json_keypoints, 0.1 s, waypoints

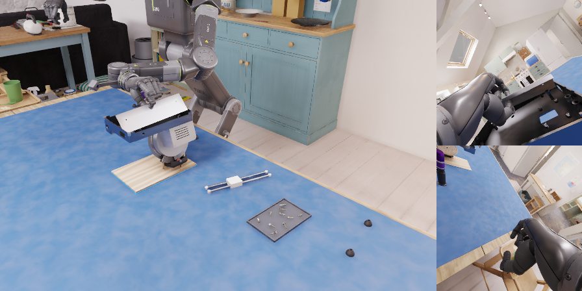R 401 -304 324, 0 0 -100, 82 57 0, 19, tips 17 23 106, 17 71 108, 6 44 75, -10 41 66, -22 39 60. L 520 536 211, 3 75 -66, -2 -66 -75, 0, tips 18 -42 106, 19 -53 107, 7 -45 62, -10 -43 56, -22 -42 51. Base. Camera 1047 1339 621, -61 -62 -49, -71 70 0
{"right": {"points": [400.3, -303.8, 444.2, 384.7, -314.8, 324.1, 416.6, -292.4, 324.2], "thumb": [17.0, 23.4, 106.2], "index": [16.8, 70.6, 107.8], "middle": [5.8, 44.0, 74.7], "ring": [-10.0, 40.6, 65.5], "little": [-21.5, 39.4, 59.8]}, "left": {"points": [515.8, 445.4, 290.4, 519.7, 529.0, 203.8, 520.1, 542.2, 218.9], "thumb": [18.0, -41.5, 106.1], "index": [19.4, -53.1, 107.4], "middle": [6.5, -44.8, 62.4], "ring": [-9.8, -43.1, 56.0], "little": [-21.6, -41.5, 50.8]}, "base": [0.0, 0.0, 0.000]}

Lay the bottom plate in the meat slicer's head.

{"right": {"points": [400.0, -303.7, 444.1, 381.7, -317.0, 324.0, 419.6, -290.3, 324.2], "thumb": [18.0, 16.4, 117.2], "index": [16.8, 80.6, 119.8], "middle": [5.8, 45.0, 89.7], "little": [-21.4, 39.4, 59.8]}, "left": {"points": [515.5, 446.6, 291.7, 519.6, 529.2, 204.1, 520.0, 542.6, 219.0], "thumb": [19.9, -52.4, 100.0], "index": [22.0, -40.3, 98.6], "ring": [-10.0, -43.4, 55.9], "little": [-21.2, -41.6, 50.7]}, "base": [0.0, 0.2, 0.000]}
